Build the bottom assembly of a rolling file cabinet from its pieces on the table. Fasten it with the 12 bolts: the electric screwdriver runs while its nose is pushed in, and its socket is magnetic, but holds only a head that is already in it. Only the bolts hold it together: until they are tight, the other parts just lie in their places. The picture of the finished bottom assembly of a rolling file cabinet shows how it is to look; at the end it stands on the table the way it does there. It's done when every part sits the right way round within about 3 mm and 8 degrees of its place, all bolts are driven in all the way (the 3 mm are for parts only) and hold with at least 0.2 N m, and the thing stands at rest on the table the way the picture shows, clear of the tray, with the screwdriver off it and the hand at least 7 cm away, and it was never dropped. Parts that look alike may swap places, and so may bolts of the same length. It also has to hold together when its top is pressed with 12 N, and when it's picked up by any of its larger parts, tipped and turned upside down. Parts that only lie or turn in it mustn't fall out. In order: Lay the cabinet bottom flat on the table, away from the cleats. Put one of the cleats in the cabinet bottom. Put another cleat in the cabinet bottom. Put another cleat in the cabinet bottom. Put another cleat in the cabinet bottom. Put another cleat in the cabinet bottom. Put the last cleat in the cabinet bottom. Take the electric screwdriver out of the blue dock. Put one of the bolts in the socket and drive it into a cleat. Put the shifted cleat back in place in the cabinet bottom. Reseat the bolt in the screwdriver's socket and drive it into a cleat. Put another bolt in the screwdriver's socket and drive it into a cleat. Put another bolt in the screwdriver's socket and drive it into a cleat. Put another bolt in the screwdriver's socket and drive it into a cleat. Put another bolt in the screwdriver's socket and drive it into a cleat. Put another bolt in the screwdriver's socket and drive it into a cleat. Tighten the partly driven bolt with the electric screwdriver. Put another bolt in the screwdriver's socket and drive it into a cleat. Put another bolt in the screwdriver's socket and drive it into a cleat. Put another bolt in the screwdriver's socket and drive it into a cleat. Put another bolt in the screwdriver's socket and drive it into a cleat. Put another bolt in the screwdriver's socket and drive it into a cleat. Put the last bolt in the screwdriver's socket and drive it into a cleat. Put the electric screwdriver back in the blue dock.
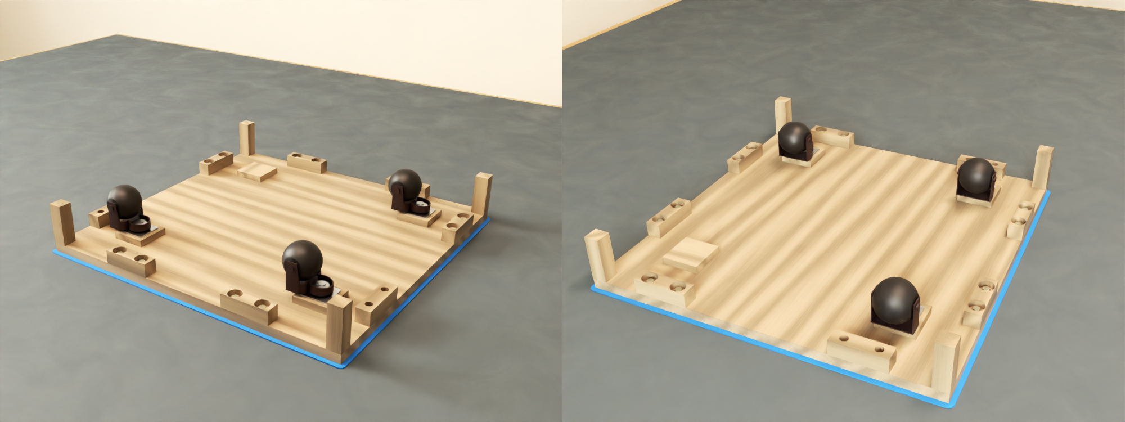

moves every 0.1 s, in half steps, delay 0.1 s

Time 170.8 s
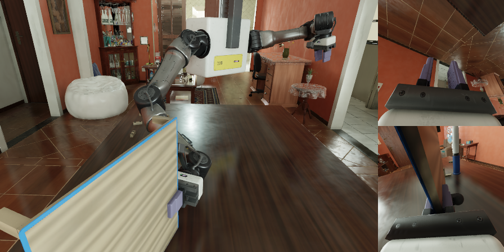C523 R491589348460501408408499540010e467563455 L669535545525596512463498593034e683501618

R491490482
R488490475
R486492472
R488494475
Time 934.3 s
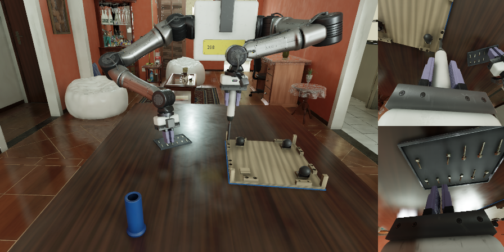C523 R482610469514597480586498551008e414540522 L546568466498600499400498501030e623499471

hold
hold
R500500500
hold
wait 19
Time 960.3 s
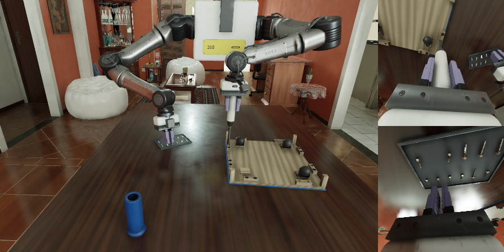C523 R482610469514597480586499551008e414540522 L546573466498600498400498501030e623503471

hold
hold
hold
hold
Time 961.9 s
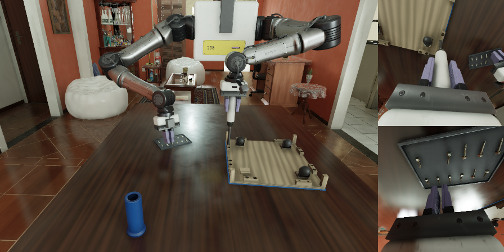C523 R482610469514597480586499551008e414540522 L546574466498600499400498500030e623502471

hold
hold
hold
hold
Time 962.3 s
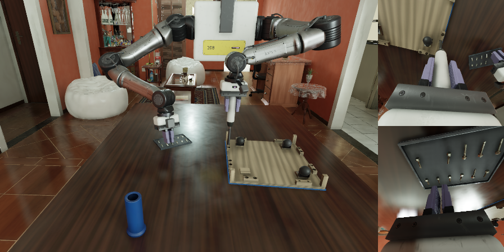C523 R482610469514597480586499551008e414540522 L546574466498600499400498501030e623502471

hold
hold
hold
hold
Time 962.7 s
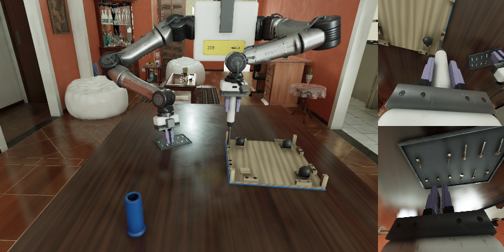C523 R482610469514597480586499551008e414540522 L546574466498600499400498501030e623502471

hold
hold
hold
hold
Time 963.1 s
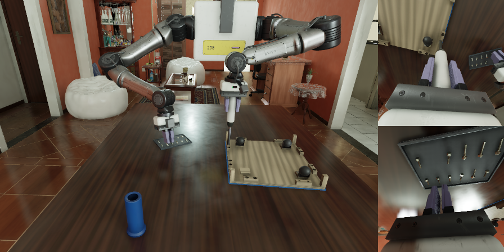C523 R482610469514597480586499551008e414540522 L546574466498600499400498501030e623502471

hold
hold
hold
hold
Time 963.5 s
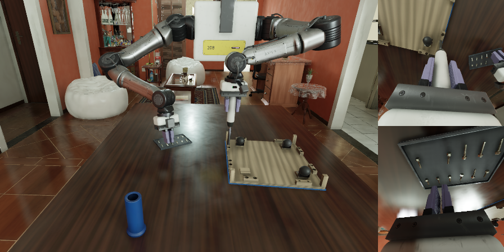C523 R482610469514597480586499551008e414540522 L546574466498600499400498501030e623502471

hold
hold
hold
hold
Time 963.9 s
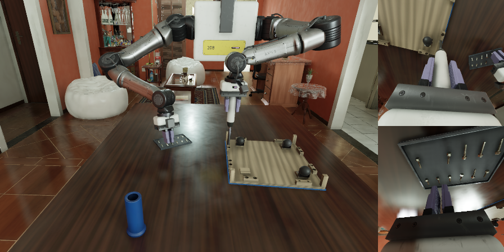C523 R482610469514597480586499551008e414540522 L546574466498600499400498500030e623502471

hold
hold
hold
hold
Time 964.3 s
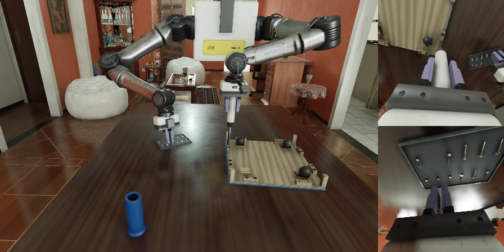C523 R482610469514597480586499551008e414540522 L546574466498600499400498501030e623502471

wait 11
L502506501
hold
L501508503
hold
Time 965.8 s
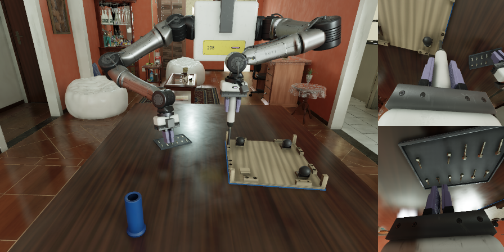C523 R482610469514597480586499551008e414540522 L546574466498600499400498501030e623502471

hold
hold
hold
L499506502
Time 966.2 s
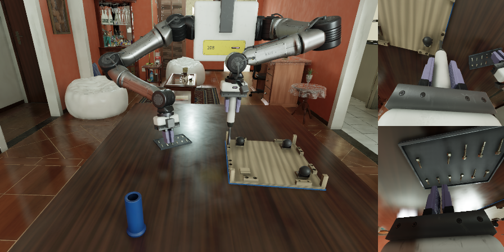C523 R482610469514597480586499551008e414540522 L546575466498600499400498501030e623503471

L500506500
hold
L499506502
L499506502
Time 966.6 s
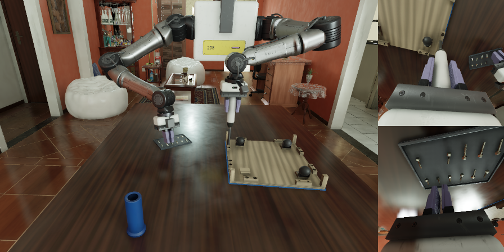C523 R482610469514597480586499551008e414540522 L546575465498600499400498501030e623503471

hold
L502506501
hold
L500508500
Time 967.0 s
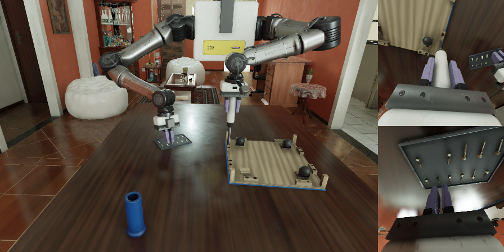C523 R482610469514597480586499551008e414540522 L546575465498600499400498500030e623503471

hold
hold
hold
L501506503
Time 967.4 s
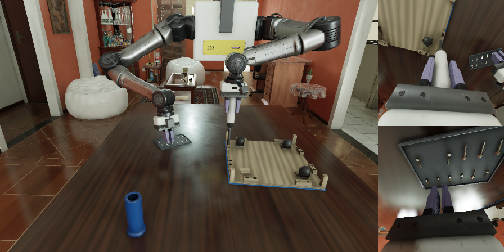C523 R482610469514597480586499551008e414540522 L546575465498600499400498501030e623503471

hold
hold
hold
hold
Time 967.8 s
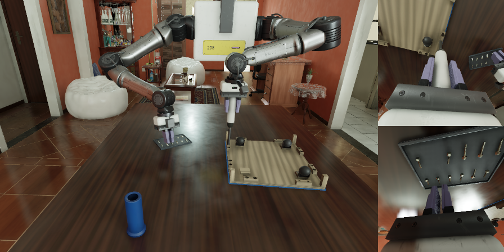C523 R482610469514597480586499551008e414540522 L546575466498600499400498501030e623503471

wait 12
L501500503
L501490503
L501480503
L499470502
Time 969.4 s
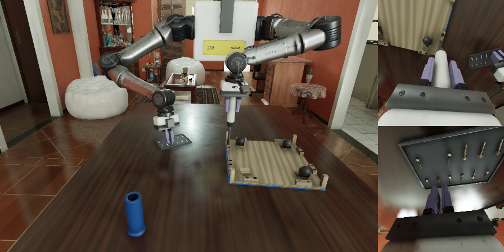C523 R482610469514597480586499551008e414540522 L546574466497600498400497501030e623502471

L498466499
L499466497
L501476498
hold
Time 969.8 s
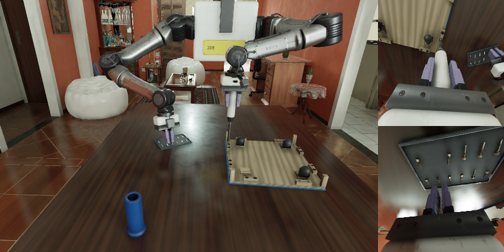C523 R482610469514597480586499551008e414540522 L546568466497600499400497501030e624499471

hold
L500498500
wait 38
R500502500
R499512497500496500500
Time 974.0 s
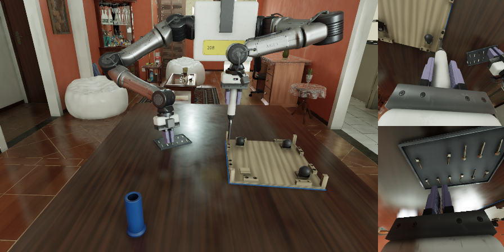C523 R482610469514597480586499551008e414540522 L546567466498600499400498501030e624498472

R499520497500494500500
R499518497
R501512498
R498510499
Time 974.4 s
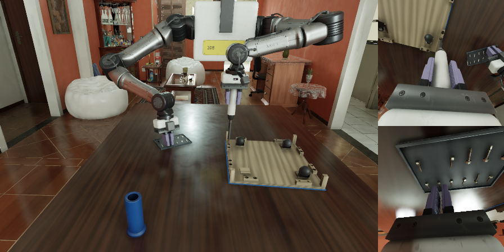C523 R481613468514597480585498553008e415541522 L546567466498600499400498501030e624498472

R500508500
hold
R500502500500498500492
L500498500
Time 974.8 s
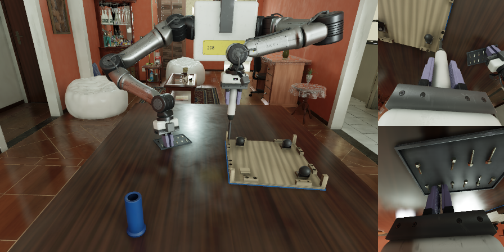C523 R481614468514597480585499553008e415542522 L546567466497600499400498501030e624498472

hold
hold
hold
hold
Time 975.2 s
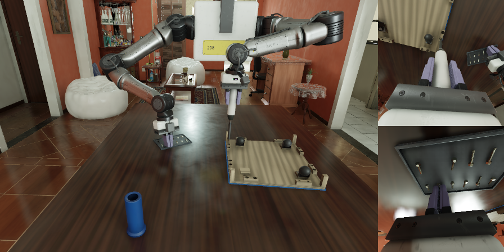C523 R481614468514597481584499554002e415542522 L546567466498600499400498501030e624498471

hold
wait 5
R501494498
R501484498
R501472498
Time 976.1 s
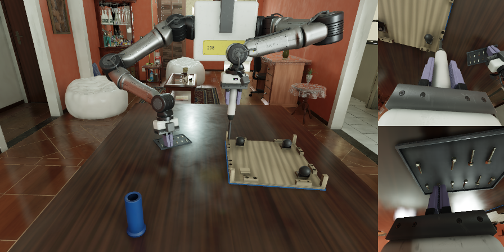C523 R481614468514597480584499554002e415542522 L546567466498600499400498501030e624498471

R501470498
R503476499
R503488499
hold
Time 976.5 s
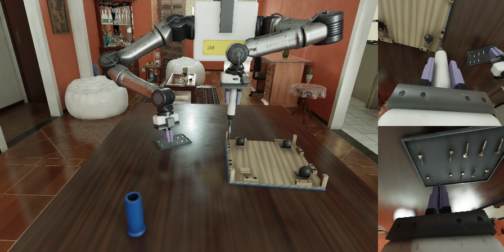C523 R482608468514597480584499554002e414539521 L546567466497600499400497501030e624498471

hold
R500500500
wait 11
R501498498500504500500
R504494495508514503500
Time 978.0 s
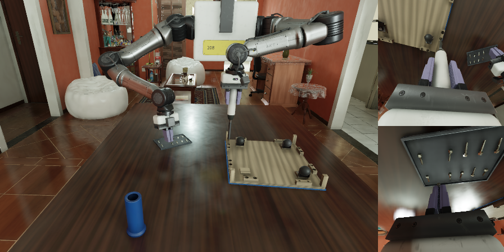C523 R482608468514597480584499554002e414539521 L546567466498600499400498501030e624498471

R507488492515526505500
R513484486523538508500
R517482482528546510500
R517482481533552509500
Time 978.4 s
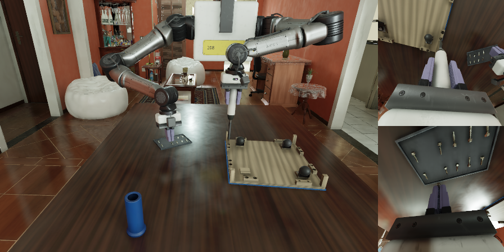C523 R484606466507599490594497535002e417540517 L546567466498600499400498501030e624498471

R517482481533554507500
R517484482533554503500
R517486487534552499500
R517486487533552497500
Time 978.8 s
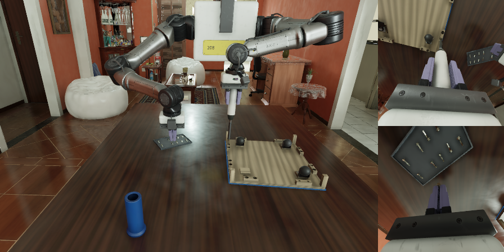C523 R488602462504599512600496496002e425543508 L546567466498600499400498501030e624498471

R518486485532552494500
R519488488533554490500
R518492489532554486500
R520494490529552483500
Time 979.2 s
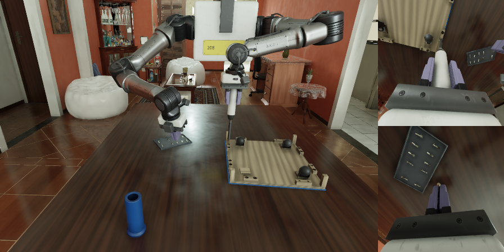C523 R492599459518593532591497458002e431545504 L546567466498600499400498501030e624498471

R520494490527552482500 L500494500
R522492491526554479500 L501476498
R525492490523554476500 L499452497
R525492490520554473500 L494428498e501454503
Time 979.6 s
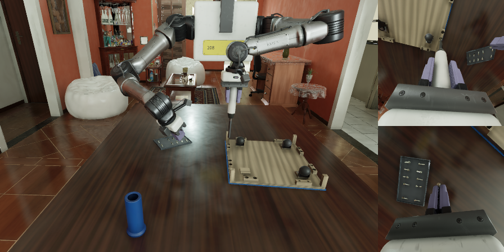C523 R497597457543582537568497427002e432548506 L546564466498600499400498501030e624497472

R524494491518552472500e491522533 L489418496500504500500
R525494494517552470500 L472426488500510500500
R526494492513554469500 L452446479500516500500
R526498492509554467500 L428474471500524500500
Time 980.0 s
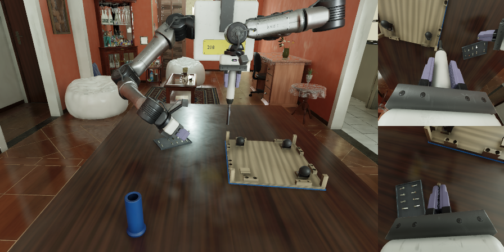C523 R502595454571566525536497407002e431553512 L543549464497600499400498505030e623488472

R528498493507554467500 L412488466500530500500
R530500491503552467500 L407498464500532500500
R529500489500550468500 L411500465499532502500
R524500491500540475500 L420500468497530501500e417508501
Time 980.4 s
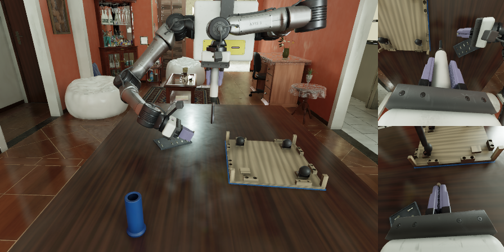C523 R507595452588547497498497400002e429560523 L525547457498600500403498526030e607489470

R518500496500528481500 L433500473498526499500
R510498497499514491500 L456504481498516499500
L476508490499508502500
L493506496
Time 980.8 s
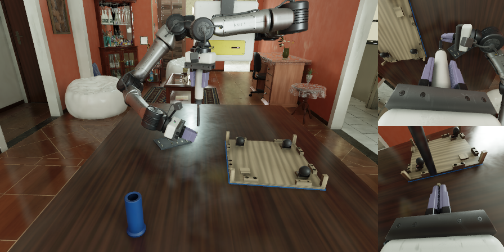C523 R510595451591537482481499402002e430565530 L513548452498600500408498540030e592491470

R501502498500500500500
hold
R500500500
hold
hold
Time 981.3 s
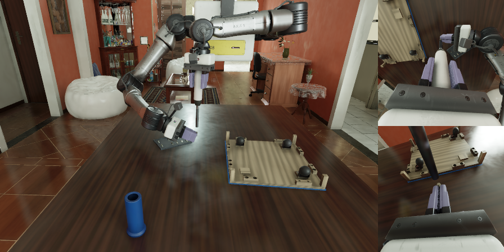C523 R510595451591537482481499402002e430565530 L513548452497600500409497541030e591492470

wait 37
L501504498
L503512499
L503518499
L501518498
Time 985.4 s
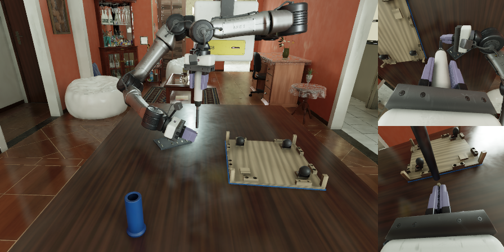C523 R510595451591537482481499402002e430565530 L513549452497600500409497541030e592492470

L501514498
L500506500
hold
hold
